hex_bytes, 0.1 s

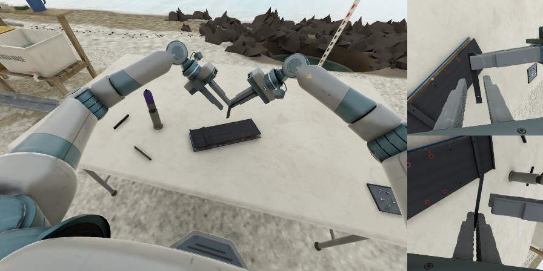R 121 430 536, -69 71 16, -69 -71 17, 5. L 85 413 510, 69 71 -17, 69 -71 -16, 30. Base. Head 14 50. Camera 1320, 0 77 64, 100 0 0

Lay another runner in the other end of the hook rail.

800800800800800800FFA7FE801845800800800C4A800800800800800
